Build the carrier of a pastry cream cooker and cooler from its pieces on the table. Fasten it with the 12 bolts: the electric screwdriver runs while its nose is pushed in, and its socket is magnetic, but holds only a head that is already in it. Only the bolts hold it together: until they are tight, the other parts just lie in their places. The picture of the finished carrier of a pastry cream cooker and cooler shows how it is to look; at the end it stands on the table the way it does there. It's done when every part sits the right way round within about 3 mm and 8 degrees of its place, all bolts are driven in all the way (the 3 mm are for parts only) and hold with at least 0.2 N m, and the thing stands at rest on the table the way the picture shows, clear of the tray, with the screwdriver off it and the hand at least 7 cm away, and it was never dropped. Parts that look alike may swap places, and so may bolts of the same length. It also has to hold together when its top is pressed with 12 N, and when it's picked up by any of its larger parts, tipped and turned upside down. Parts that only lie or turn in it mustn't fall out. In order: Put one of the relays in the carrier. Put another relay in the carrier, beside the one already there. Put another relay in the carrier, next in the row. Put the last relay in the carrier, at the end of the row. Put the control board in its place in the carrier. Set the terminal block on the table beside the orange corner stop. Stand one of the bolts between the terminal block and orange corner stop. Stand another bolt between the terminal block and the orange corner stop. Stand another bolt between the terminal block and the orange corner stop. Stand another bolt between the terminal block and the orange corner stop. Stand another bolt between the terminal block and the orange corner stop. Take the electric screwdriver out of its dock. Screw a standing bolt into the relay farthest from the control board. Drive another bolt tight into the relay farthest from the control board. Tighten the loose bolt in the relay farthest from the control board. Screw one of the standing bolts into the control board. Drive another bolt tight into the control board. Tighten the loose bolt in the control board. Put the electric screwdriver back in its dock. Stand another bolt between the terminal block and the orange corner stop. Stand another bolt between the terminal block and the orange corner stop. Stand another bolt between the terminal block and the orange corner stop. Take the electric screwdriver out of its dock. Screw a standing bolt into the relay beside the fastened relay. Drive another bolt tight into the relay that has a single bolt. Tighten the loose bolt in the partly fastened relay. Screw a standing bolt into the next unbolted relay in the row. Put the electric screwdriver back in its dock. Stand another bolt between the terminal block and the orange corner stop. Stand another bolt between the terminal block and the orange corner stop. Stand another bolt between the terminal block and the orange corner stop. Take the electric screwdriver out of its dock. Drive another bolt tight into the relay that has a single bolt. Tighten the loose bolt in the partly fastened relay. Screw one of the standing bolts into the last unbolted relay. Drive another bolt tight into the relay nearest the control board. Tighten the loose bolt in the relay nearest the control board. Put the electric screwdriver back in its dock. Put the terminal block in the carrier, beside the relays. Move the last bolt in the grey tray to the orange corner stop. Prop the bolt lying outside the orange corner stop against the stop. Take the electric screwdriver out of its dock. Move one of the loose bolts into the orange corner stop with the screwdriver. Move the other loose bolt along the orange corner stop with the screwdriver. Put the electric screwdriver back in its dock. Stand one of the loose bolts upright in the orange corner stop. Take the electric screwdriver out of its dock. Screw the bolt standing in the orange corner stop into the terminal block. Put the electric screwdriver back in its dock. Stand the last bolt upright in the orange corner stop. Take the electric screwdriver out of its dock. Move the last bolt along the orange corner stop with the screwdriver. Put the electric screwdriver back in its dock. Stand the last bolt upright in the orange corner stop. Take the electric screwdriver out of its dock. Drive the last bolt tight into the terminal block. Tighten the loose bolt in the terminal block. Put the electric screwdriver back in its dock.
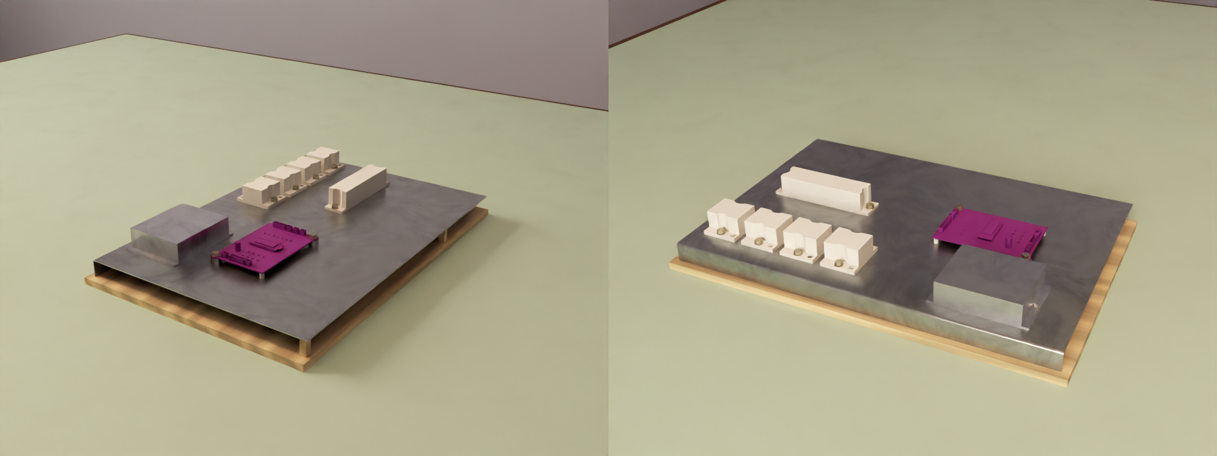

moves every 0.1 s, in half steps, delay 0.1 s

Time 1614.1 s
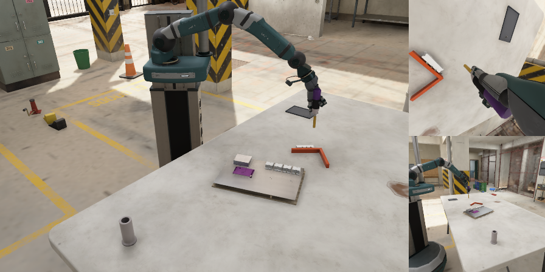C527 R625648592543549424538566564000t570593579i522556587m505544573e524554641

R466522435502510506500
R469518445502508504500
R477518461500506502500
R486522480
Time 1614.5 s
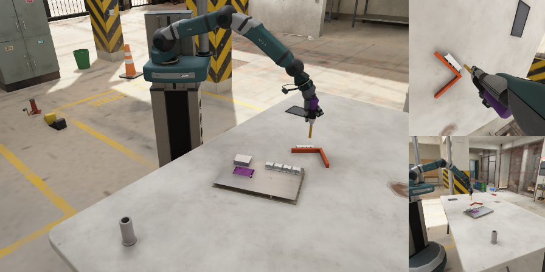C527 R617653577535551421541567562000t570593579i522555587m505544573e523558633

R494516492
hold
hold
hold
